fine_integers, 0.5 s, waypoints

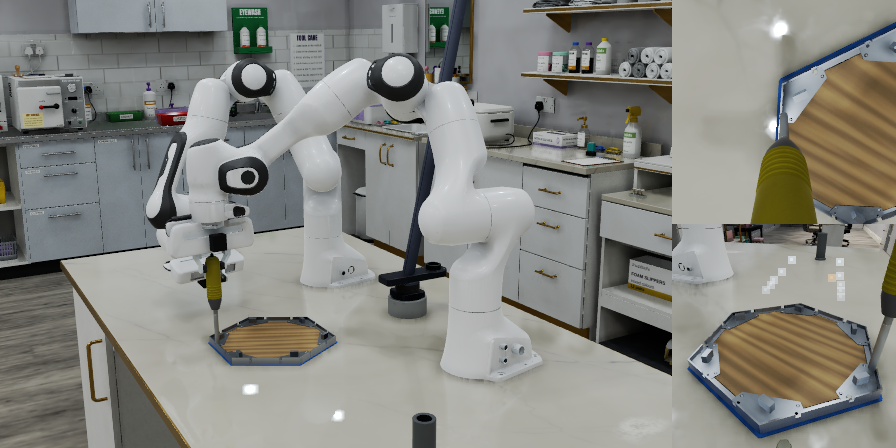R 429 -212 106, -20 94 -26, 98 21 0, 2. L 512 -19 200, 0 1 -100, -100 -7 0, 34. Camera 1062 1658 707, -45 -86 -23, -89 46 -2
42939,-21178,10568,-12152,-15123,-9398,166,51186,-1896,19960,-22988,21354,125,3406

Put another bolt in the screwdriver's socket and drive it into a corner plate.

42938,-21183,10568,-12150,-15122,-9397,28,51059,-1860,20091,-23018,21382,-9,2711
